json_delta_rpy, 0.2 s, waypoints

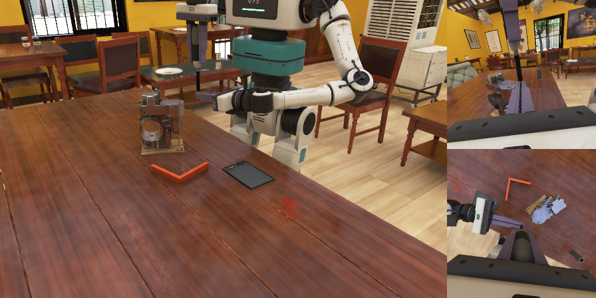R 432 -2 322, 1 0 -100, 12 -99 0, 30. L 432 8 200, 0 -99 -13, -100 0 0, 3. Base. Camera 1214 818 553, -67 -60 -44, -67 74 1

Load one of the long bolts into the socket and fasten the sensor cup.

{"right": {"position": {"x": -0.2, "y": 0.0, "z": 0.9}, "rotation": {"roll": -0.1, "pitch": 0.0, "yaw": 0.0}, "grip": 0.00}, "left": {"position": {"x": -0.3, "y": 0.2, "z": 0.3}, "grip": 0.13}, "base": {"forward": 0.0, "left": -0.1, "turn_left": 0.0}}
